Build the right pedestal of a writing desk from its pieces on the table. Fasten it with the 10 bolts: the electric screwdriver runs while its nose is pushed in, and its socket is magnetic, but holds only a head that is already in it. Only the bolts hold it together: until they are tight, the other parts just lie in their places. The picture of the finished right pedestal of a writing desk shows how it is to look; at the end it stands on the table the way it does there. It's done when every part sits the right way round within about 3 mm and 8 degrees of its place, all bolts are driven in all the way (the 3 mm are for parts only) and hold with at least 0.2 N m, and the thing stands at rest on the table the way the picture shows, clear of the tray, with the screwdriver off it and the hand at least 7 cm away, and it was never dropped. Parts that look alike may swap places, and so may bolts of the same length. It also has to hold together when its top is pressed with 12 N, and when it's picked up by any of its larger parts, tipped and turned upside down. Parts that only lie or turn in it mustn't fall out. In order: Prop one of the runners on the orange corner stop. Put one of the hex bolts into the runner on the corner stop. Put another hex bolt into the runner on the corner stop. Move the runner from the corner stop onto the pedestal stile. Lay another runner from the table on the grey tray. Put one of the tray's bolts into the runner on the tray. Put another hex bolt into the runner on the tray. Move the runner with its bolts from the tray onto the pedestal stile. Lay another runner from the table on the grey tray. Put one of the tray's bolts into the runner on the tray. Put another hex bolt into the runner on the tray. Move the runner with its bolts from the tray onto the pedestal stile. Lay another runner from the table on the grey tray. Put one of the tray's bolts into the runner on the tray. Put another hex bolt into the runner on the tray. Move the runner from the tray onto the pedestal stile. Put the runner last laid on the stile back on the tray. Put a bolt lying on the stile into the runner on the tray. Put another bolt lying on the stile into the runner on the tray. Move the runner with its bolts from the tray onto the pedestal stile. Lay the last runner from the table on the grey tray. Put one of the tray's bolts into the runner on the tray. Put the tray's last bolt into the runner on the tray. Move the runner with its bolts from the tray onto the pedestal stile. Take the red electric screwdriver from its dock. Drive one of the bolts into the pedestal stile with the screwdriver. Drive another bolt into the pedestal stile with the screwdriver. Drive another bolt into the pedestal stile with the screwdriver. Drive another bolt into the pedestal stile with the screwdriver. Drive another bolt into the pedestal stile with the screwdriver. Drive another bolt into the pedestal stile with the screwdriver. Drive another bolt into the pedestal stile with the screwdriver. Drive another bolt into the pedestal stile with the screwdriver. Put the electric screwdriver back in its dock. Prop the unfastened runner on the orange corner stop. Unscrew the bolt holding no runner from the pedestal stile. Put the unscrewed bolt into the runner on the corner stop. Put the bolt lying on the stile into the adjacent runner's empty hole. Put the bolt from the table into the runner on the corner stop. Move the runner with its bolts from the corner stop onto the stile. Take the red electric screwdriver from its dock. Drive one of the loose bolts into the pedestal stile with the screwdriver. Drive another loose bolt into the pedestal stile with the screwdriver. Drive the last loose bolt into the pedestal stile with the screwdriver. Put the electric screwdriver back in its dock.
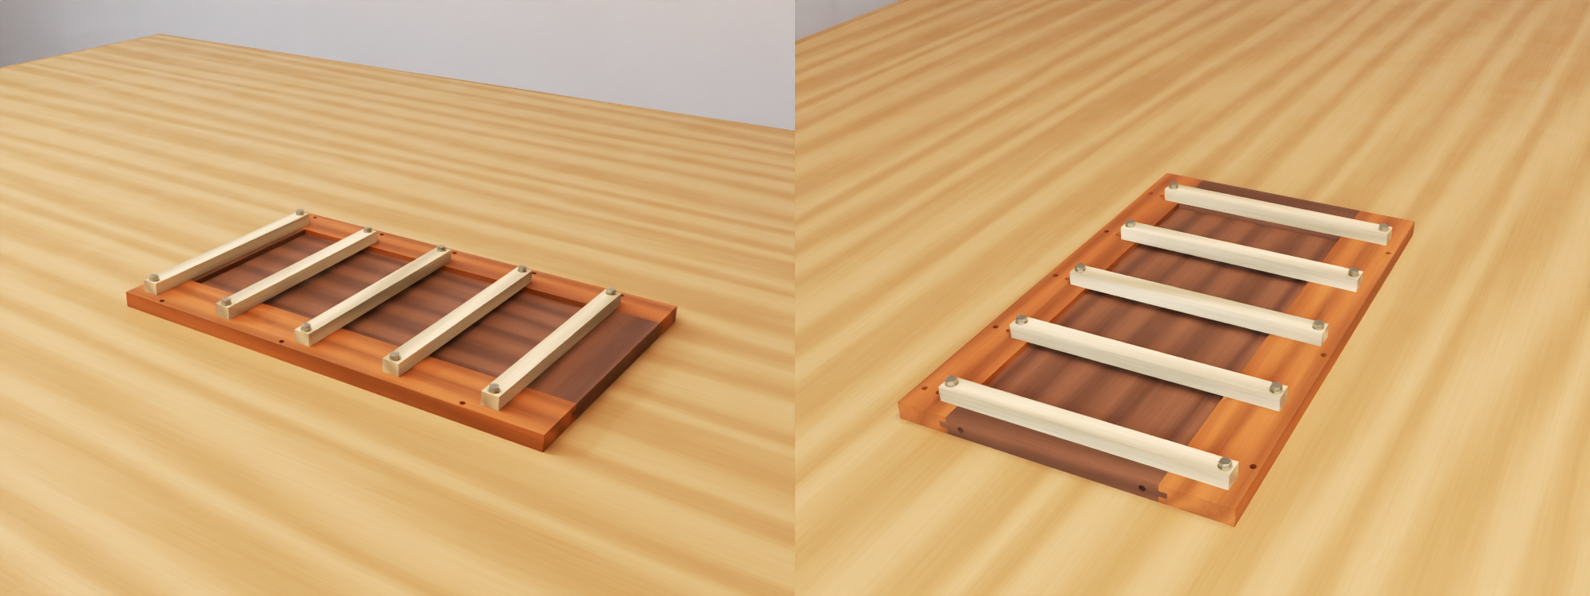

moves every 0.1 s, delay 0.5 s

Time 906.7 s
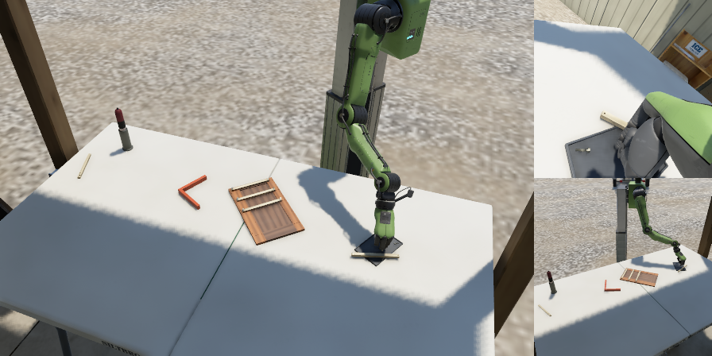C540 R602792505501600499481499402000t521544580i517548625m506543574r490540566e579718596

hold
hold
hold
hold
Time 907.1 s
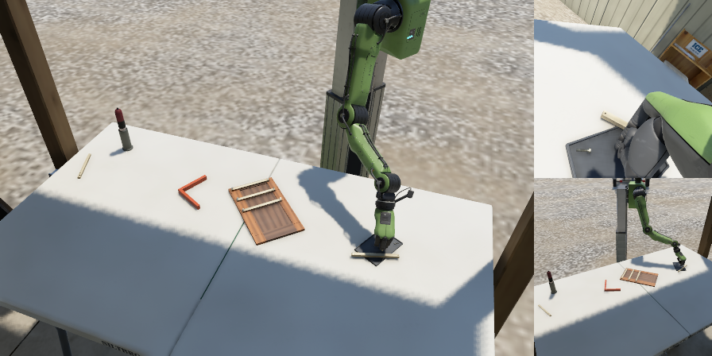C540 R602792505501600499481499402000t521544580i517547624m506543574r490540566e580718595

Ri500499500
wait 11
Ri500501500
hold
R499498499
R499497498500499501500i499503501
R498498497i500500501
R498499496500500500500
R497499495500501500500
R496499495
R496500495
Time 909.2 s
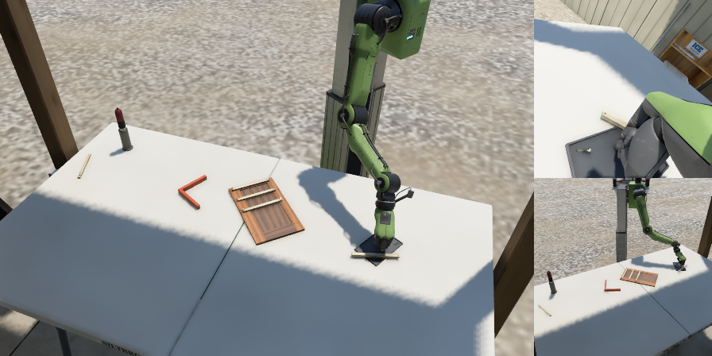C540 R602791505501600499481499402000t521544580i517548624m506543574r490540566e579718595

R496500496499500500500
R495500497499501500500
R494500497
R495499497500501501500
